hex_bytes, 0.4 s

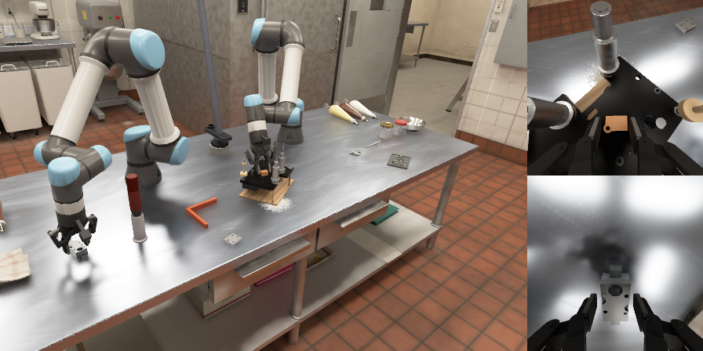R -544 738 916, -12 98 12, -68 1 -73, 50. L 27 675 1359, 19 86 -47, -93 -1 -38, 39. Camera 775, 2 46 89, 100 -4 0

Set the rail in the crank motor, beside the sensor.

8077FD8558008008006988008018008008008008BD
